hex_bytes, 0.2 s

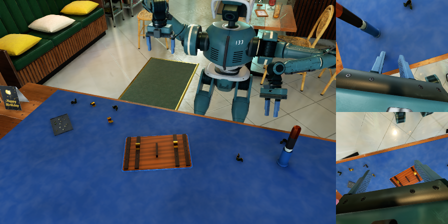R -50 546 1125, 0 100 0, 95 0 -32, 110. L 459 764 876, -7 84 -54, -56 41 72, 34. Base. Camera 1663, -2 64 76, 100 3 0

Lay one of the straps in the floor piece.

80080080080080080000066975F9418AA8E73A6AFC800800800
